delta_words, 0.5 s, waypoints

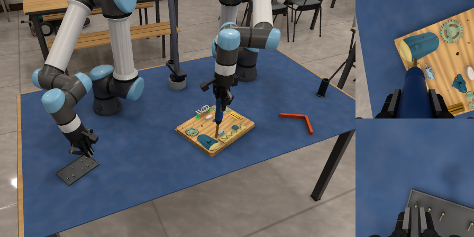R -350 840 830, 23 97 8, -40 17 -90, 8. L 177 692 956, 0 100 0, -36 0 93, 32. Camera 925, 0 63 78, 100 -1 0

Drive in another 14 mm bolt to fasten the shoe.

R left 63 down 24 near 48 tipnear 1 cw 15 tipleft 17 open 1 L up 1 close 32
